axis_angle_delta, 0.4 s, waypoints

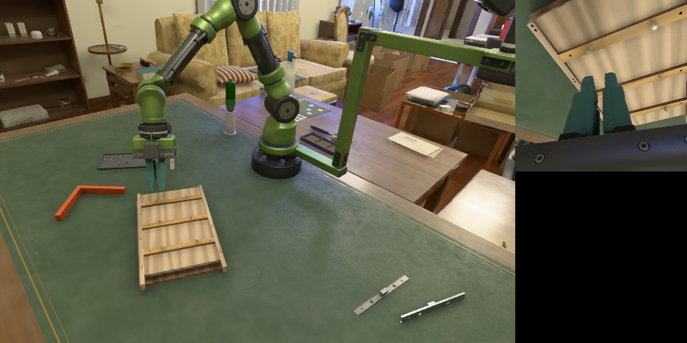R 425 -13 858, 17 23 -96, -80 60 0, 11. Camera 721 629 1331, -60 -60 -53, -73 69 5

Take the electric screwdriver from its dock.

position: -7.1 -8.8 4.6; rotation: -0.08 0.12 -0.99 27.3; gripper: 6.0
